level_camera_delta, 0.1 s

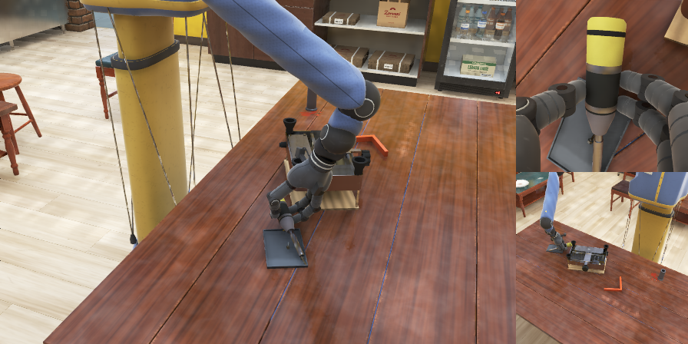R 73 701 1056, -41 89 20, 87 31 38, 31, tips 0 -27 177, 15 26 178, -15 26 178. Base. Camera 757, 0 48 87, 100 -1 0

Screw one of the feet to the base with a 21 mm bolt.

R499493499505501500485t500521492i500483494m500481493 B500500500
